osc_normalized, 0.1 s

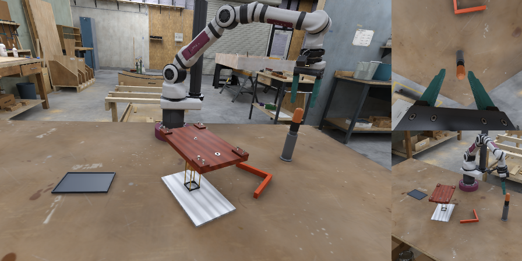R 268 436 253, -9 16 -98, -85 -53 0, 56. Camera 910 -54 407, -91 16 -38, 15 99 7

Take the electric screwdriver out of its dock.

[-0.051, 0.038, -0.018, 0.052, 0.030, -0.032, -0.41]
